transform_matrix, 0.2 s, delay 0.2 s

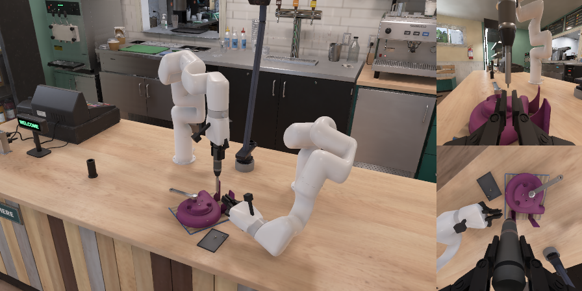R 463 63 325, -1 0 -100, -53 -85 0, 32. L 480 115 127, -34 -90 26, -94 35 0, 8. Camera 1584 590 962, -81 -38 -44, -43 90 0
right matrix: 0.847 -0.532 -0.006 0.463 -0.532 -0.847 -0.002 0.063 -0.004 0.005 -1.000 0.325; gripper: 0.032
left matrix: 0.089 -0.937 -0.337 0.480 0.246 0.349 -0.904 0.115 0.965 -0.002 0.262 0.127; gripper: 0.008

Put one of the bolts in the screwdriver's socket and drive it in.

right matrix: 0.847 -0.532 -0.006 0.466 -0.532 -0.847 -0.002 0.049 -0.004 0.005 -1.000 0.321; gripper: 0.001
left matrix: 0.052 -0.941 -0.334 0.482 0.231 0.337 -0.913 0.115 0.972 -0.030 0.235 0.125; gripper: 0.013
